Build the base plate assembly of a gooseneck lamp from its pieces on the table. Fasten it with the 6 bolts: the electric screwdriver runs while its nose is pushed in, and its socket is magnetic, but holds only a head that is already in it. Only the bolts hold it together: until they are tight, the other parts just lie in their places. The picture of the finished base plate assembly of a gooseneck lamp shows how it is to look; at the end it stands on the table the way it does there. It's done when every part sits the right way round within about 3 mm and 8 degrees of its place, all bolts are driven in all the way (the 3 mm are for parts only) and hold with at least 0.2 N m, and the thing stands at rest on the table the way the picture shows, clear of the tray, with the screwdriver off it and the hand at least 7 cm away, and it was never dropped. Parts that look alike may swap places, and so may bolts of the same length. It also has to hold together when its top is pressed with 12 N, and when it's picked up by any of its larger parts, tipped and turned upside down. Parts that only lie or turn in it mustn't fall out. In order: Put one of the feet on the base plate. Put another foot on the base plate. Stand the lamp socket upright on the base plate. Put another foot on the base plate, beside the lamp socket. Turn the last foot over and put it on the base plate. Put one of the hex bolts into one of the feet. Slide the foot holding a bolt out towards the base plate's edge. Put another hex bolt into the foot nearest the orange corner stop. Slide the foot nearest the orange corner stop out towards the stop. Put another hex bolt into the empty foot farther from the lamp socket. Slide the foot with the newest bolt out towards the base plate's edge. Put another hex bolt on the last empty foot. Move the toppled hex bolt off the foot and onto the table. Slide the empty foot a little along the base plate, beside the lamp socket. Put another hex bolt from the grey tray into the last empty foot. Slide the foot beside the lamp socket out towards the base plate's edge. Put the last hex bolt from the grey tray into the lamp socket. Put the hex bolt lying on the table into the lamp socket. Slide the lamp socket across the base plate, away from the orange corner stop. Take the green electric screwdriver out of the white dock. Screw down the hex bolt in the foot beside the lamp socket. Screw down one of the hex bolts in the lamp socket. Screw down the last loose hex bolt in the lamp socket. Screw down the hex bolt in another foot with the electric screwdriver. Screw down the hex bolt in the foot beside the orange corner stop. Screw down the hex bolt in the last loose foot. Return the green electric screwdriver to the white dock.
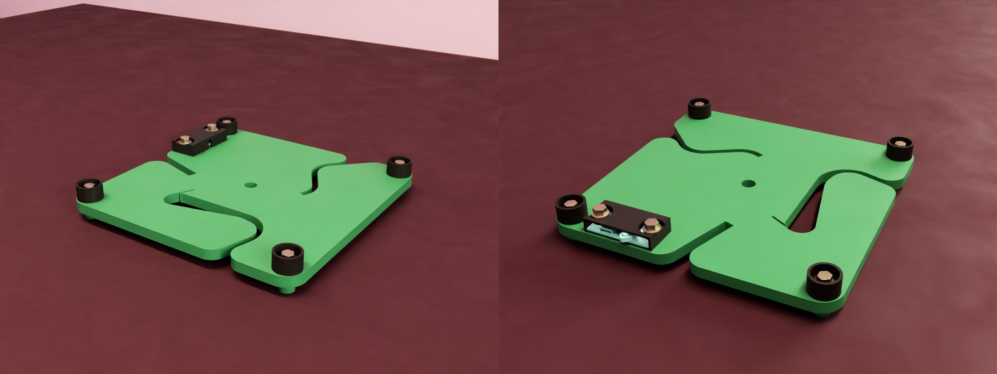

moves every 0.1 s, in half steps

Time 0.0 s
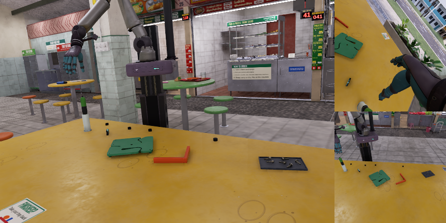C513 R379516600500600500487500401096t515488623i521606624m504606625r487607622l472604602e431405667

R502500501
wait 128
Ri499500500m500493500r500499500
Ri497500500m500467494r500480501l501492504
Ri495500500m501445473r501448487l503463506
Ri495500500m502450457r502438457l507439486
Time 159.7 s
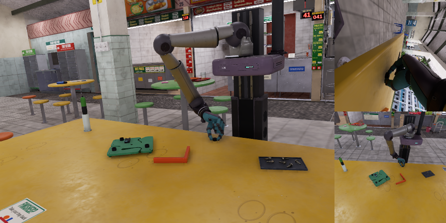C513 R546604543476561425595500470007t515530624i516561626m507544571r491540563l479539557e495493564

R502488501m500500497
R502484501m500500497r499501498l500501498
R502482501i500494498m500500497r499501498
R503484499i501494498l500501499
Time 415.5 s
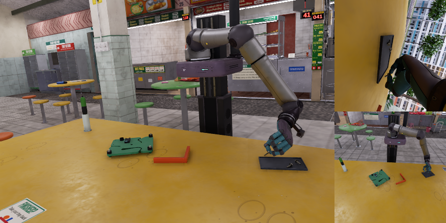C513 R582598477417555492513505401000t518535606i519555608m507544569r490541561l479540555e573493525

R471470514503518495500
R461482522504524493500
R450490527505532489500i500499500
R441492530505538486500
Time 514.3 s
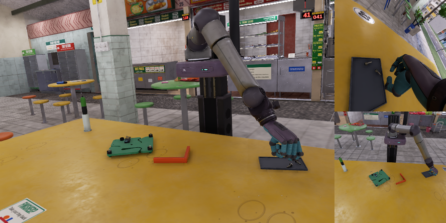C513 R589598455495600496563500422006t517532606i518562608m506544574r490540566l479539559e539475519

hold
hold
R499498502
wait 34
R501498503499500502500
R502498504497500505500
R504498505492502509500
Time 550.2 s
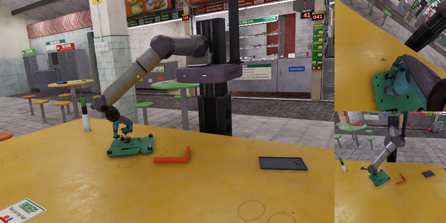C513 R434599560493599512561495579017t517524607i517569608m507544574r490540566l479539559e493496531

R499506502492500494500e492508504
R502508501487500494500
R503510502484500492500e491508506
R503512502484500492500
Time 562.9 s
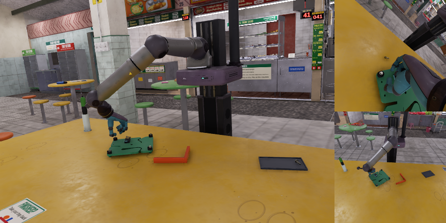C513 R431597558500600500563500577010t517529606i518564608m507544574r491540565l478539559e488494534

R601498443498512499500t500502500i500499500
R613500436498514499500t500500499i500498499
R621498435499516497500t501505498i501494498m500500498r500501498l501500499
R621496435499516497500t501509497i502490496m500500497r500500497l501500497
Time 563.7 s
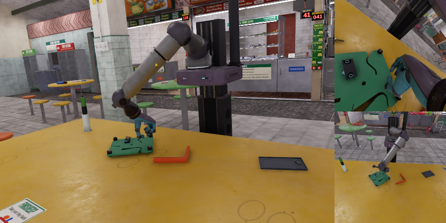C513 R468596538501600499574500567006t518532606i518562607m506543573r490540565l479539559e513484523

R621498432499516497500m500500501r500500501
R624498432499516497500
R625500433499516497500
R625500433498514499500
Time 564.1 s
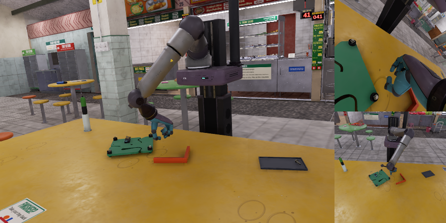C513 R485596528501600498579500561007t518531606i518562608m506543574r490540566l479539559e526480521

R624502434498514499500
R621502435498514499500
R619502435497516498500
R619500435497516498500
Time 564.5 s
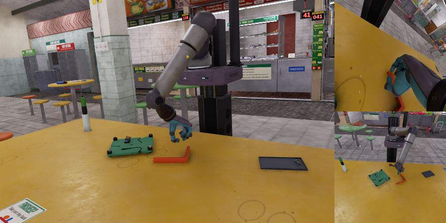C513 R508597515501600498584500554007t518531606i518562608m506543574r490540566l479539559e537477521

R621498435497516498500
R624500434498514499500
R623502433498514499500
R623502433498514499500
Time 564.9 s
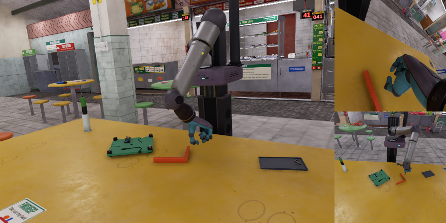C513 R527597504501600497589500546007t518531606i518562608m506543574r490540566l479539559e547476522

R619500431498516499500
R619498431497516498500
R616500431497514498500
R618502433497514498500
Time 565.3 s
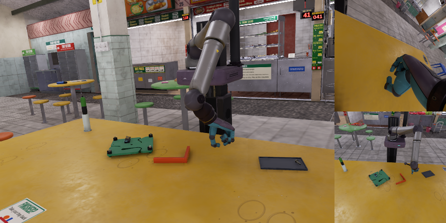C513 R547597493502600496592500539007t518531606i518562608m506543574r490540566l479539559e555476523

R620504434498514499500
R623502433498516499500
R625500433498516499500
R625498430498516499500
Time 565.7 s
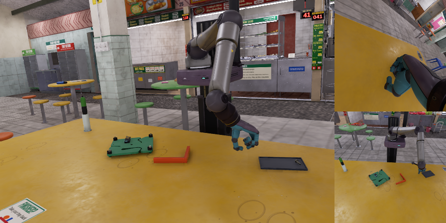C513 R566598482502600496595500531007t518531606i518562608m506543574r490540566l479539559e563479524

R626498431497514498500
R628498432496514499500
R627498437496514499500
R620500441497514501500
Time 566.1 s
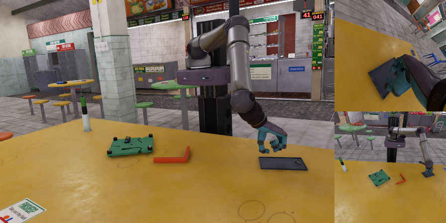C513 R587598470501600494597500523007t518531606i518562608m506543574r490540566l479539559e570485525

R606498446498514499500
R590498452498512499500
R567498461
R548498472497506498500
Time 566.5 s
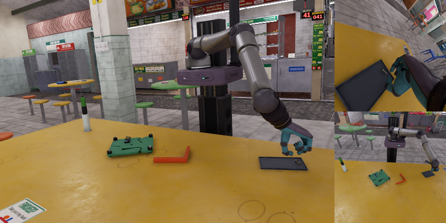C513 R602598462501600494599500517007t518531606i518562608m506543574r490540566l479539559e574492526

R526498484
R512498493
hold
hold
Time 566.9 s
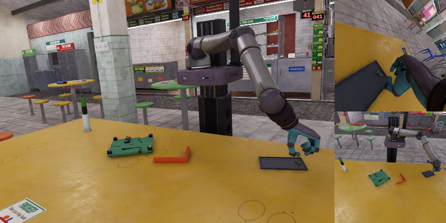C513 R606598459502600493599499515007t518531606i518562608m506543574r490540566l479539559e575494526

hold
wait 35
R499498504496500499500
R499498504491500499500
R499500509483500496500
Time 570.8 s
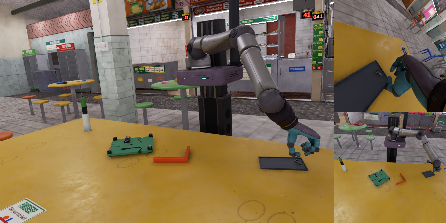C513 R606598459502600491599499515007t518531606i518562608m506543574r490540566l479539559e575493526

R498502511477500494500
R495502514470500491500
R496502517462500491500
R497504519456500490500
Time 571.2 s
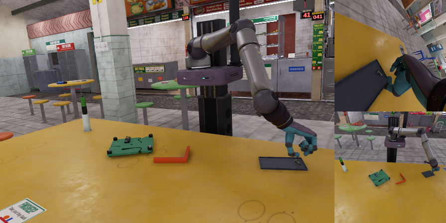C513 R605598460506597477599497515007t518531606i518562608m506543574r490540566l479539559e575486527

R498506521455502489500
R498508521455502489500
R498508521453502490500
R498508521453502490500
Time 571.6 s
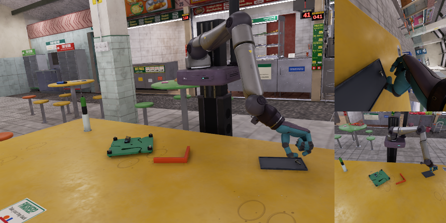C513 R606599462512588453599495515007t518531606i518562608m506543574r490540566l479539559e571480527

R498508521453502490500
R499508519453502490500
R498508518453502490500e490526490
R497508515458502491500
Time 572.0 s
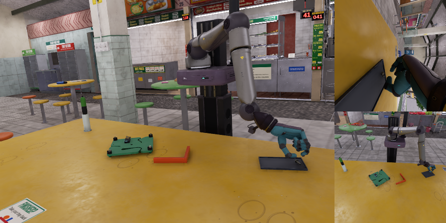C513 R606600464516572433599493516007t518531606i518562608m506543574r490540566l479539559e569481526

R497508512462502491500
R498514511471502493500
R497522508481502497500
R497522505489502498500
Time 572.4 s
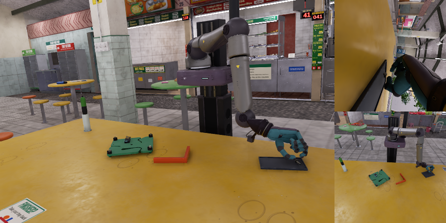C513 R605602465518559421598491516007t518531606i518562608m506543574r490540566l479539559e568487524

R499514502
hold
hold
hold
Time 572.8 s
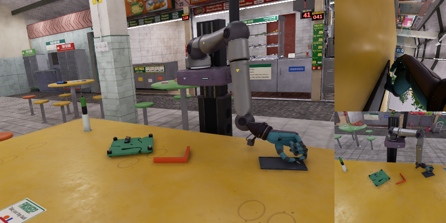C513 R605604465518557420598491515007t518531606i518562608m506543574r490540566l479539559e568489524

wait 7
R501500503
hold
R501502503
R501502503
hold
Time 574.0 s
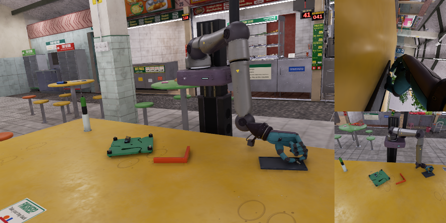C513 R605605465518557420598491515007t518531606i518562608m506543574r490540566l479539559e568490524

R501502503
R501502503
R499504504
R499498502
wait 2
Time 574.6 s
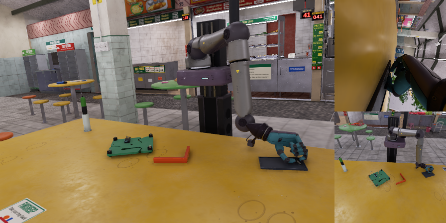C513 R605605465518557420598491515007t518531606i518562608m506543574r490540566l479539559e568490524

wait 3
R501498503
hold
hold
R499498504
R498500503t500502500i501498500
Rt500505500i501495500
hold
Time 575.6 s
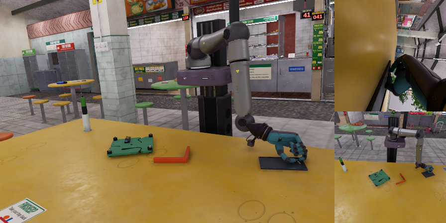C513 R605605465518557420598491515002t518534606i519560608m506543574r490540566l479539559e568490524

Ri500495500
Ri500495500
Rt500497500i500499499
Rt500498499i500499498m500500498r500500498l500500499
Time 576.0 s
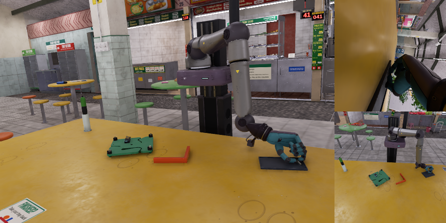C513 R605605465518557420598491515001t517534606i518557608m506543574r490540566l479539559e568490524

Rt500500499i500498498l500500498
Rm500500497r500500497
Ri500498500l500500498
R501498503
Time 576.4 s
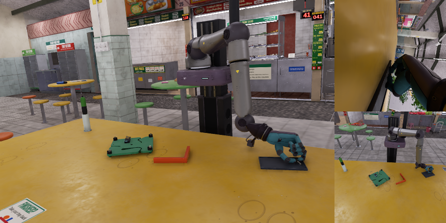C513 R605605465518557420598491515001t517534606i519556608m506543571r490540563l479539557e568490524

Rm500500499
hold
hold
R501496503
R501492503
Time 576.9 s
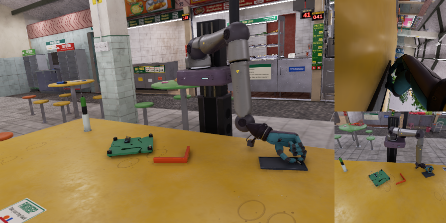C513 R605605465518557420598491515001t517534606i519556608m506544570r490540563l479539557e568490524

R501490503
R501490503
R501490503
R501490503
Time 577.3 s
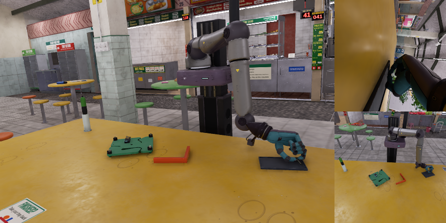C513 R605604465518557420598491515000t517534606i519556608m506543570r490540563l479539557e568489524

hold
hold
hold
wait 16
R499488502
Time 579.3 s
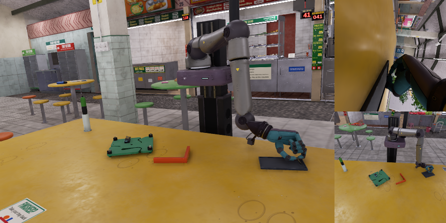C513 R606603465518557420598491515000t517534606i519556608m506543570r490540563l479539557e568489524

R499472502
R495460504501500503500
R486454510502500504500
R470462519503500509500
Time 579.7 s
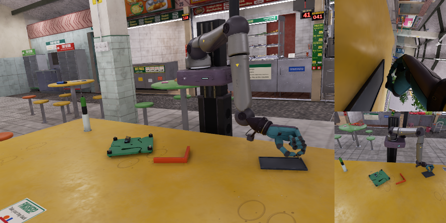C513 R605599466517558420599492515000t517534606i519556608m506543570r490540563l479539557e568483525

R452474528507500514500
R428484538511500519500t500501500
R407488548515502525500
R393488555514502529500
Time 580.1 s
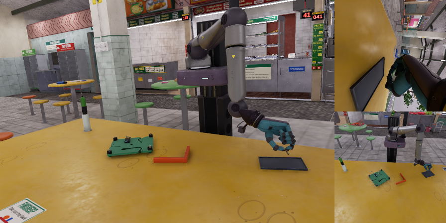C513 R595596471511563423599501515000t517534606i519556608m506543570r490540563l479539557e567475527

R387490564516504530500
R386490565516506533500i500498499
R386488565518506531500e495448521
R388488562518506531500
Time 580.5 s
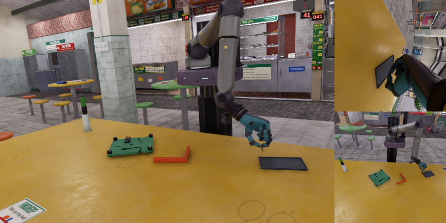C513 R576594481498570429598516513000t517534606i519556608m506543570r490540563l479539557e565466529

R390490559519508532500
R390494559516508533500
R389498557518510531500
R385502560518510531500
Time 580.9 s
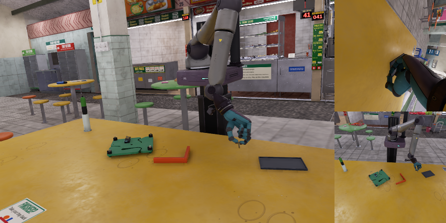C513 R558594490483575436594532512000t517534606i519556608m506543570r490540563l479539557e563460532

R386500558517512528500
R386500561518512527500e486488503
R386498565518512524500
R382498567519514522500
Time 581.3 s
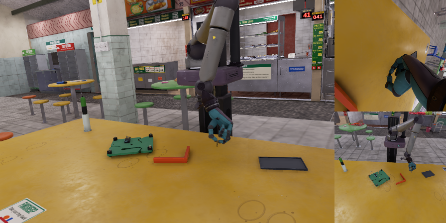C513 R539594500467577445589545510000t517534606i519556608m506543570r490540563l479539557e561458532

R382498567518514520500
R379498565518514517500e461500490
R378498562519514515500
R378498562518514512500
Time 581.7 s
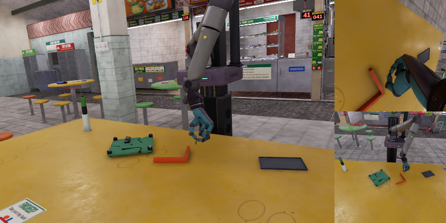C513 R519594510456578456585552508000t517534606i519555608m506543570r490540563l479539557e554457531

R377498564519516511500
R379498565519516508500e441512484
R377498567519516508500
R380496566518516505500
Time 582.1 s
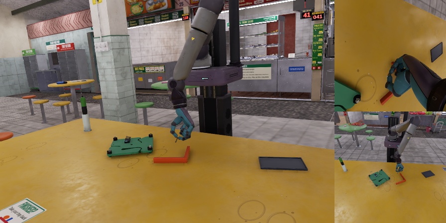C513 R499594521449580468583556507000t517534606i519555608m506543570r490540563l479539557e545459529

R385498567519516503500
R386496565519516501500
R384494564518516498500e436532488
R380492563519516496500
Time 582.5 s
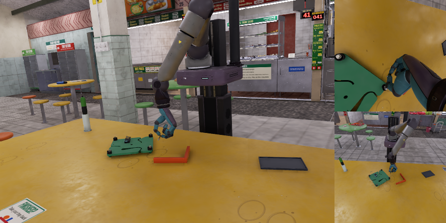C513 R480594531446582481583556506000t517534606i519555608m506543570r490540563l479539557e534462527

R379492565519516496500
R376492566519516496500
R375492567519514496500
R376494566519514496500
